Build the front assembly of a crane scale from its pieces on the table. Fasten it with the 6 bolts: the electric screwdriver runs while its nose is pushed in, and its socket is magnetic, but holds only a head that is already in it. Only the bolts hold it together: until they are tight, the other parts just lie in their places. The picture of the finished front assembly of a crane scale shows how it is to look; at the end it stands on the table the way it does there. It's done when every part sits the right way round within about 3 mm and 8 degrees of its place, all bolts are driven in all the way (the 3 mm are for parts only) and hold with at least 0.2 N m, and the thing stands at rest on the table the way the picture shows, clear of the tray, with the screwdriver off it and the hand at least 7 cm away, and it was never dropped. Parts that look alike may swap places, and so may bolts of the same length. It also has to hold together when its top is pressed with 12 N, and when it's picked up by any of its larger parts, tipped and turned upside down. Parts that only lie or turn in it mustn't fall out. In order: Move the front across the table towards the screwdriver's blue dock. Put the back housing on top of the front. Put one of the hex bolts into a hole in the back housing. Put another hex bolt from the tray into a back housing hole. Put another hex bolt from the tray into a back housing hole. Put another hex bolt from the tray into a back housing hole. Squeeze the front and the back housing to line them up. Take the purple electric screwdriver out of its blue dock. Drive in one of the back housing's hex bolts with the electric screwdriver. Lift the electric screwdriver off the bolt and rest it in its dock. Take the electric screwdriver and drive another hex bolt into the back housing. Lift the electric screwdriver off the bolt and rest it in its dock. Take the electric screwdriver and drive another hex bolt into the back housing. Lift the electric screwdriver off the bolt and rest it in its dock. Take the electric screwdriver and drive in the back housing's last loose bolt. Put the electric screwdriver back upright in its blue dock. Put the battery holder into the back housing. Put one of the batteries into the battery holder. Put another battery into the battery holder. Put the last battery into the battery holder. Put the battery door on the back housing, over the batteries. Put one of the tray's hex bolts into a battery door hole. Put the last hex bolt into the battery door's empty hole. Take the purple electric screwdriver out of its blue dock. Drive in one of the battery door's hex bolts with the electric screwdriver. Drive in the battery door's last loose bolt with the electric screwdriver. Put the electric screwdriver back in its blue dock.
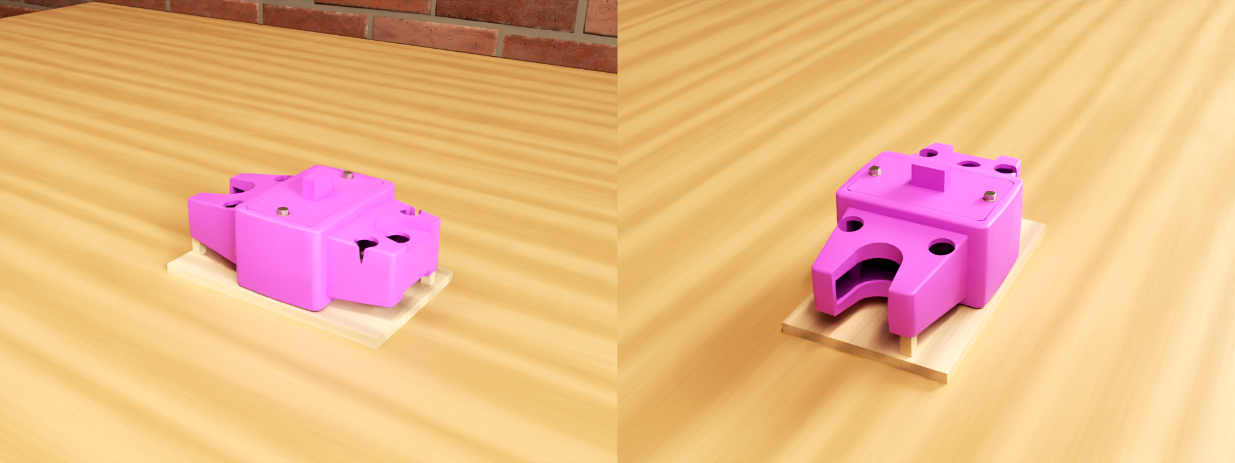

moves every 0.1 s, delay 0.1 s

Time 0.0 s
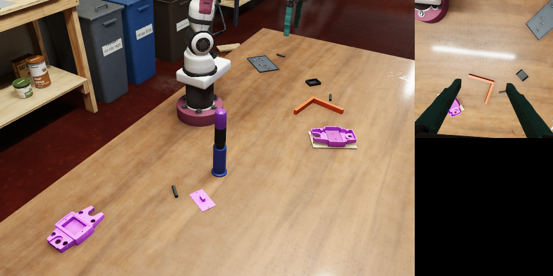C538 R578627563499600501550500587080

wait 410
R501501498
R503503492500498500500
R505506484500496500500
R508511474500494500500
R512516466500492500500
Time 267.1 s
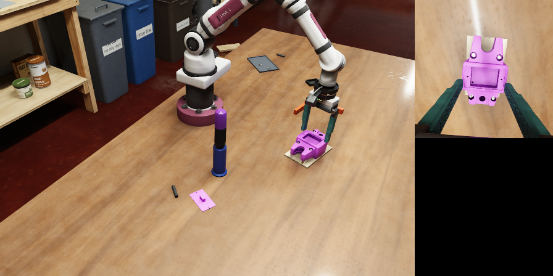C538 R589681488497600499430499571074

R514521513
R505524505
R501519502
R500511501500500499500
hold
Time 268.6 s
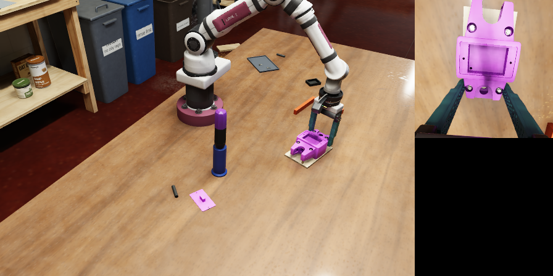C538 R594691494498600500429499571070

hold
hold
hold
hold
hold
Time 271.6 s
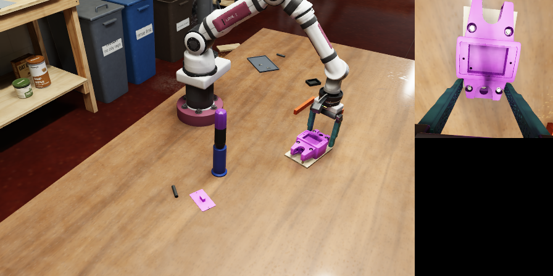C538 R594691494498600500429499571074

hold
hold
hold
hold
hold
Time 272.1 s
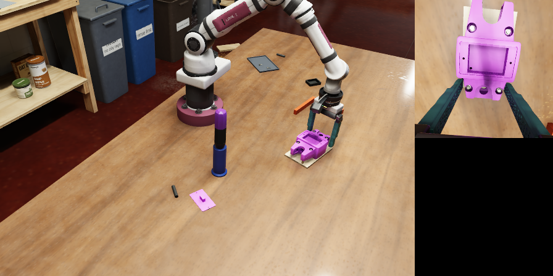C538 R594691494498600500429499571074

hold
hold
hold
hold
hold
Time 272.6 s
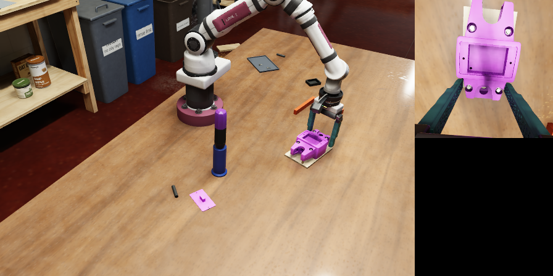C538 R594691494498600500429499571074

hold
hold
hold
hold
hold
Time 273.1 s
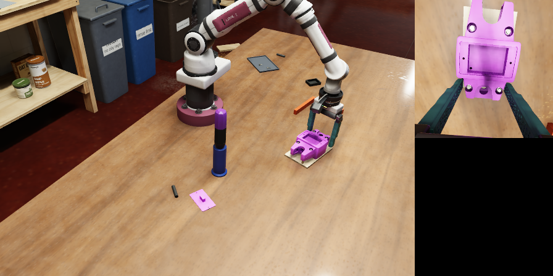C538 R594691494498600500429499571074

hold
hold
hold
hold
hold
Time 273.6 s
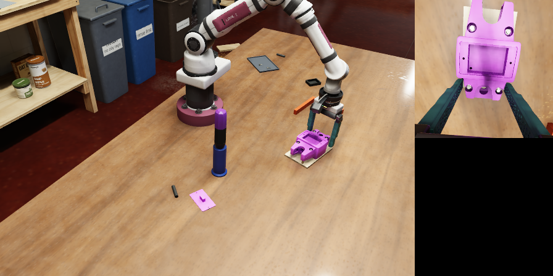C538 R594691494498600500429499571074

hold
hold
hold
hold
hold
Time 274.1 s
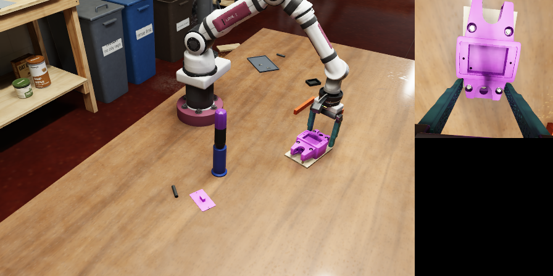C538 R594691494498600500429499571074

hold
hold
hold
hold
hold
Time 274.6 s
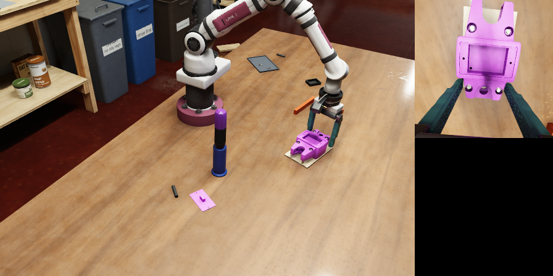C538 R594691494498600500429499571074

hold
hold
hold
hold
hold
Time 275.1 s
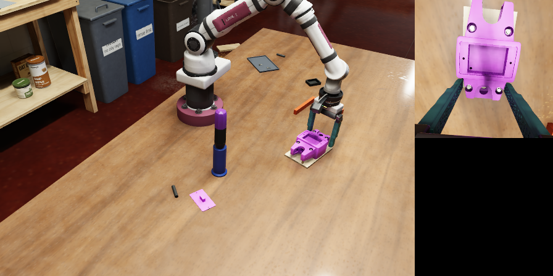C538 R594691494498600500429499571074

hold
hold
hold
hold
hold
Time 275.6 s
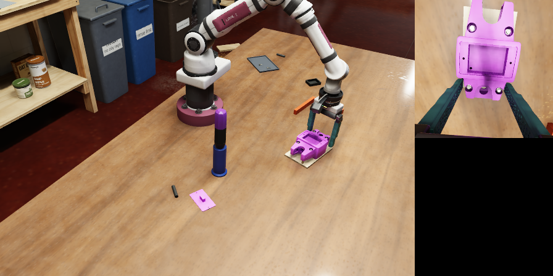C538 R594691494498600500429499571074

hold
hold
hold
hold
hold
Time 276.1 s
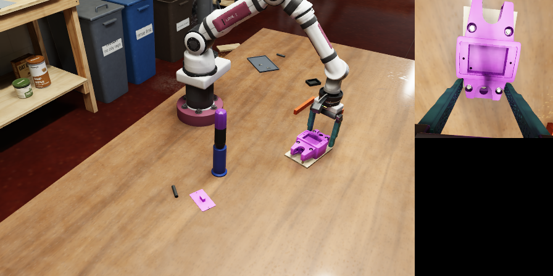C538 R594691494498600500429499571074

hold
hold
R500498500
R500491501
R499483500
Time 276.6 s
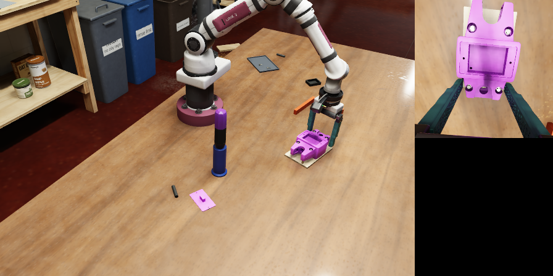C538 R594689494498600499429499571074

R495474497501503500500
R491468492502507501500
R483469487503512502500
R477474484503516503503
R473477484504518504500
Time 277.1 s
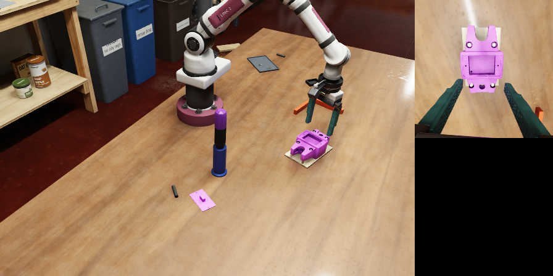C538 R589676490497600503439496579074

R472478485504519504500
R472479486504519504495
R472480486505518504500
R472481488505518504500
R473481489505518504500
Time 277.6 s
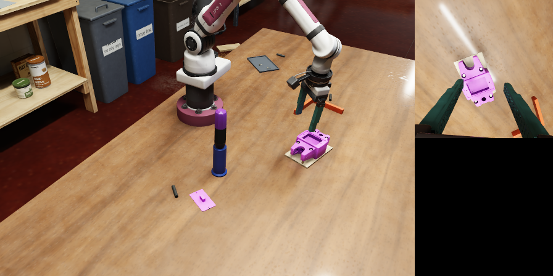C538 R575664482494599512469487594072

R473482491505518505500
R473483492505518505500
R474483493504518504500
R474484494504518504503
R475485495505518504500
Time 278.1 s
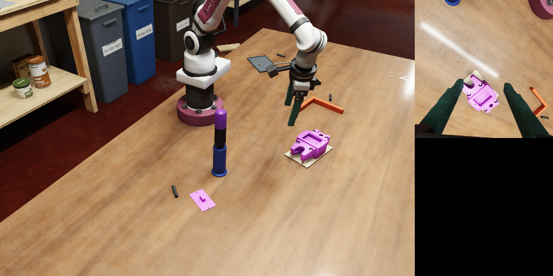C538 R562654478495597522503478598072

R475486496506518504497
R476486497505518503500
R476486498505519503500
R476487499506518504500
R477488500506518504500
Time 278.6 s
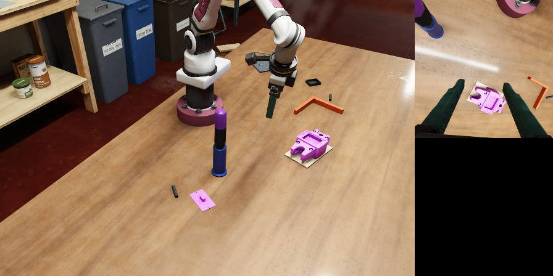C538 R550647476500595532536470588069

R478488500506518503500
R479489501506518503500
R480490502506518503500
R481491503506518503503
R481492503506518503500
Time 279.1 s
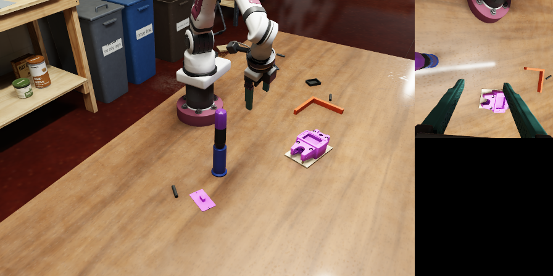C538 R538640476509591541566464566069

R482492504506517503497
R483493504507517503500
R483494504507518503497
R483494504506518502500
R484495504506517502500
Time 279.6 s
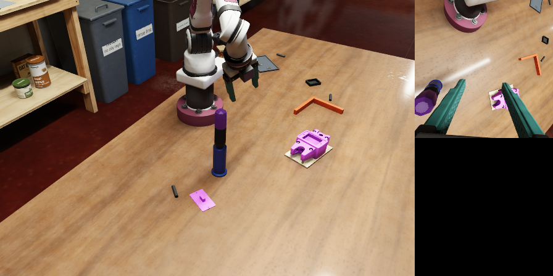C538 R530637477519587546583461539064

R486496504507517502500
R487496505507517502500
R487497506507517502500
R488498506507517501503
R488498505507517501500
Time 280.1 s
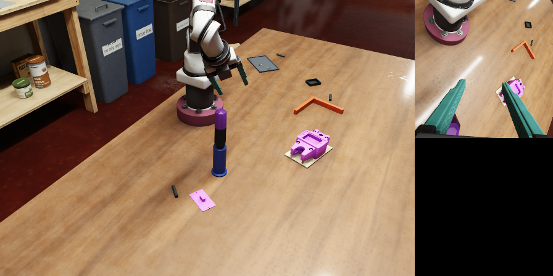C538 R522635479533581548592460505064

R489499505507517501500
R490500505507517501500
R490501505508516501495
R490501504508516501500
R491502504507517500500
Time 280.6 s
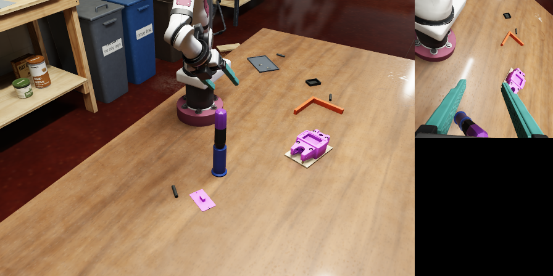C538 R516635481547575546588462471062

R491503505507517500500
R492504505508517500500
R492505504508517500500
R493505503508517499500
R493506503508516499500
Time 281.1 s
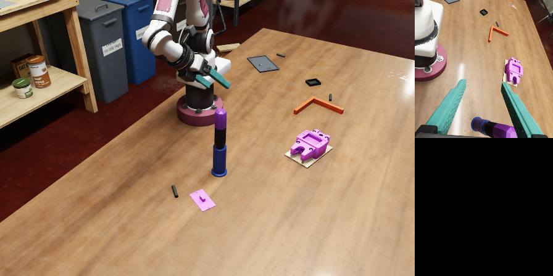C538 R511637483562569538573468440062

R493507503508516499500
R493508503508516499500
R494508503508517499500
R494509502507517498500
R494510501507516498500
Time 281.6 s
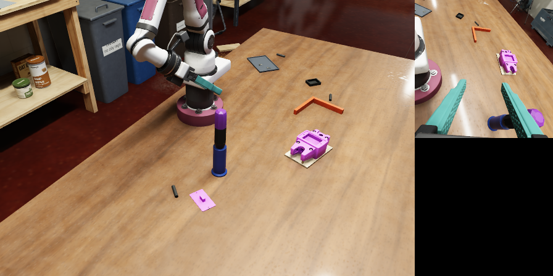C538 R507642484574561526549476416062

R494511501508516498500
R494512501508516497500
R494513501508516497500
R494514499508516497500
R493516490508517496500
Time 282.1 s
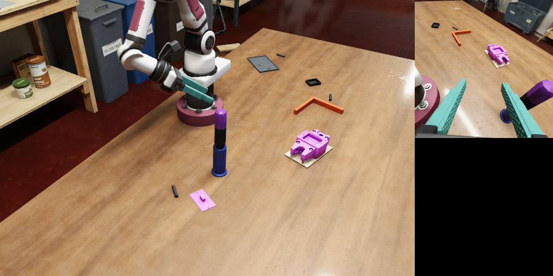C538 R503648484584554510520488403062

R493519479507516496500
R494520465505511498500
R496519455503507499500
R497516453
R498512458499502501500
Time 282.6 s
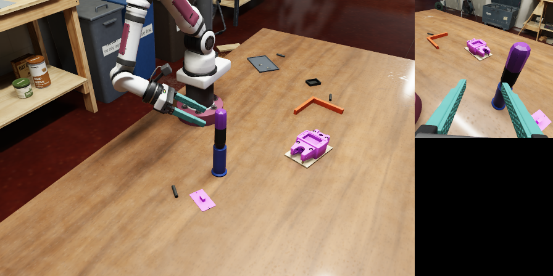C538 R499658469588548498499498400062

R499507469
R500504481
R500502491
hold
R500499499
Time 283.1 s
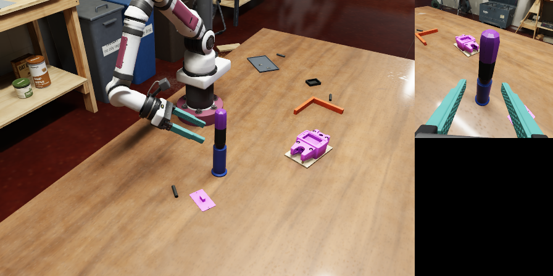C538 R499661457587549497498497400062

hold
hold
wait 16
R503501500500500500495
R509503499
R516504499500500500496
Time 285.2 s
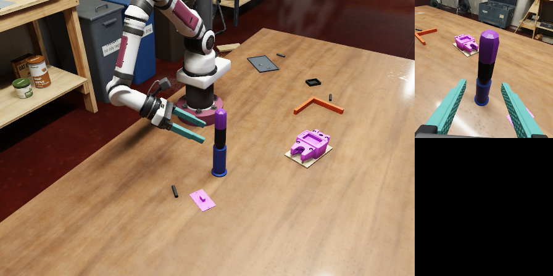C538 R499661457587549496498496400058

R522505499
R524505499500499499500
R521504499
R518502500
R515501500
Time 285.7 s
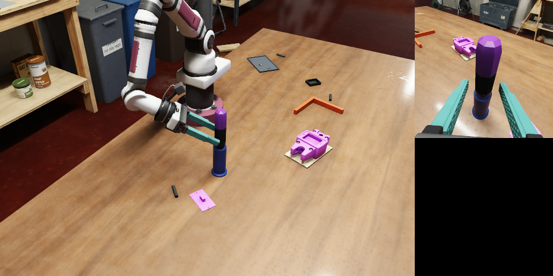C538 R510664456588548498499496400054

R510501500
R505500500
hold
hold
R499500500500500500460
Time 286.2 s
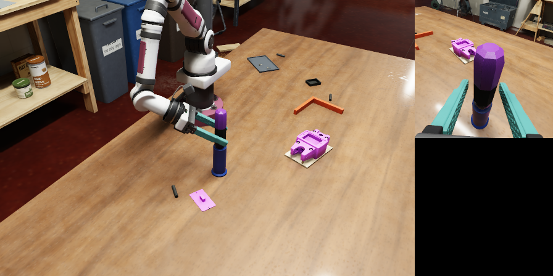C538 R515664456588548497499496400054

R499500500500500500460
R500500500500500500460
R500500500500500500460
R500500500500500500466
hold
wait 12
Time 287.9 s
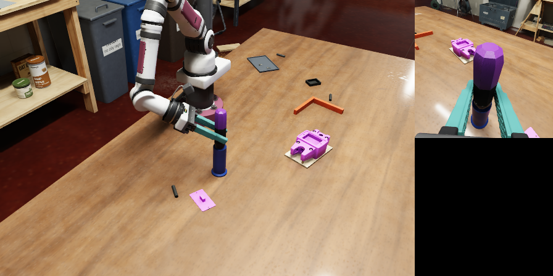C538 R515664456588548497499496400032

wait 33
R500498500
R500491500
R500481500
R499471500
R500464499
R501461499
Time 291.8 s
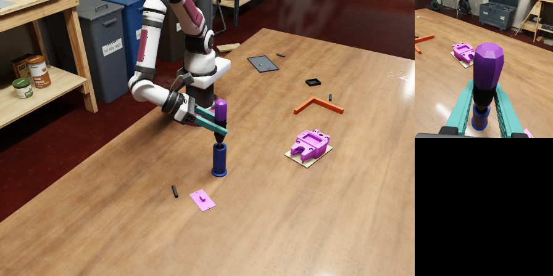C538 R514655456587549497499496400032

R502461499
R503462500
R511467502500498499500
R528477506500495499500
R543486510500493499500
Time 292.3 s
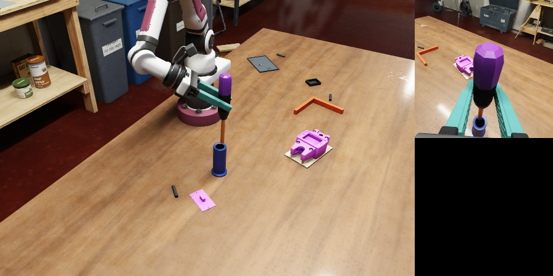C538 R518636457587549499501496400032

R549491512500492499500
R551495512500492499500
R552499511500492499500
R552502511500491499500
R551504511500491499500
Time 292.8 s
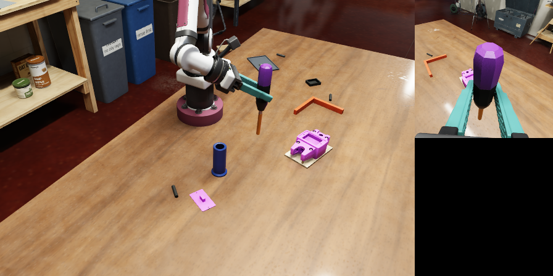C538 R546634463586549512516497401032

R550506512500492499500
R550508512500492499500
R549511511500492499500
R548514511500493500500
R543518510499494500500
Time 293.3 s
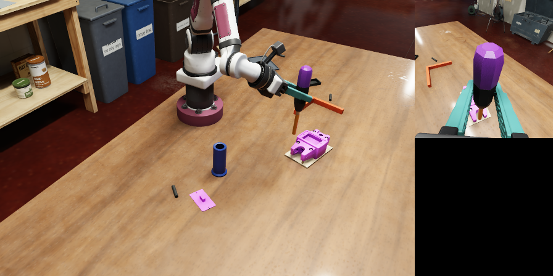C538 R573638468583549527532497405032

R533524507499495499500
R521526505500497499500
R510523502
R504516500500500500500
R500508499
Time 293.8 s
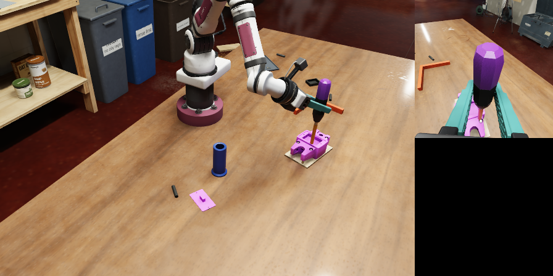C538 R586650471581548532538497408032

hold
hold
R500500500
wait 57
R500501499
R499503498
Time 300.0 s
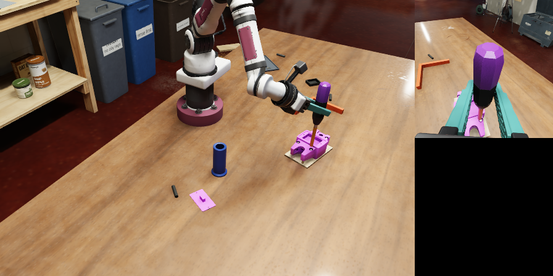C538 R586651471581549532538497408032

R499504498500500499500
R500503499
hold
R500500500
hold
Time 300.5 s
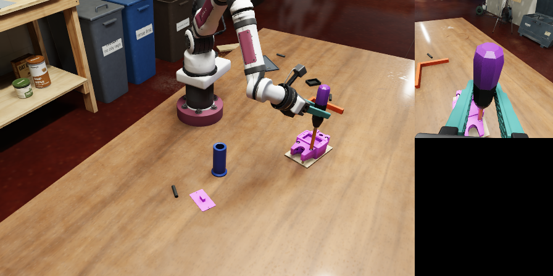C538 R586653471582548532538496408032

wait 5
R500500499
R500502499
R500504499
R500503500
hold
hold
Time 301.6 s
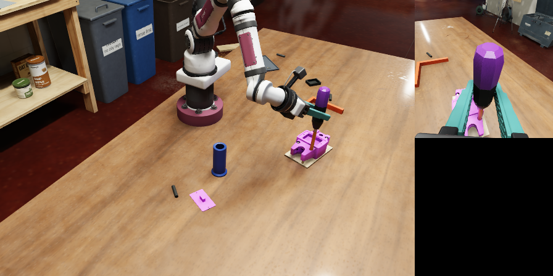C538 R586654470582548532538496408032

hold
hold
hold
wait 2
R500500500
R500501500
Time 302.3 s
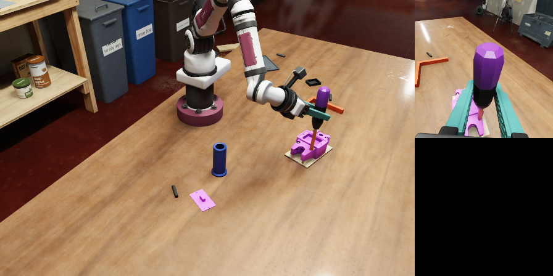C538 R586655470582548532538496408032

hold
hold
R499500500
hold
R499500499
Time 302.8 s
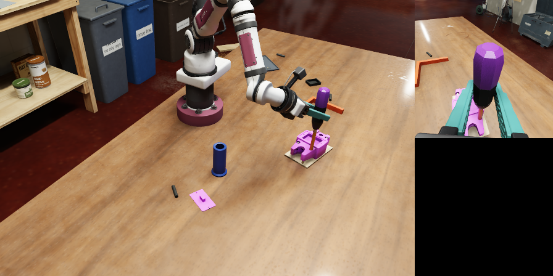C538 R586655470582548532538496408032

R500500499
R501500499
R502500500
R501500501
R500500502
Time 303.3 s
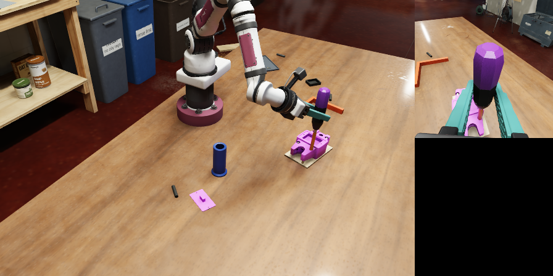C538 R586655470581548532538497408032

R499500501
R499500500
R499500499
hold
R501500500
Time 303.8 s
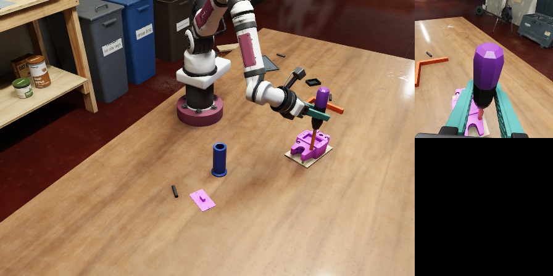C538 R586655470582548532538496408032

hold
hold
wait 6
R500502500
hold
R500503500
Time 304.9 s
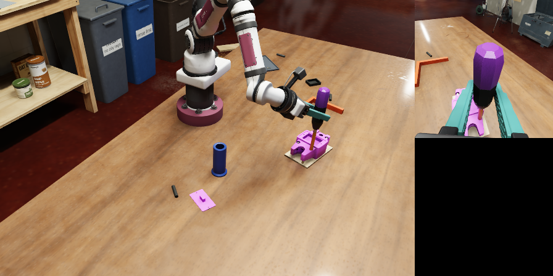C538 R586655470582548532538496408032

hold
R500503500
hold
hold
hold
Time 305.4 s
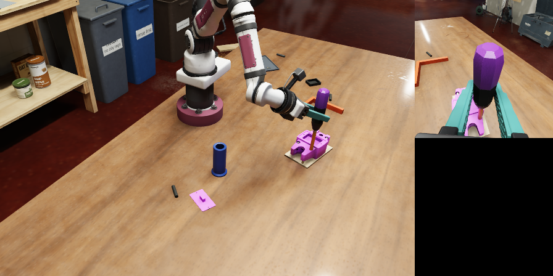C538 R586656470582548532538496408032

hold
hold
hold
hold
hold
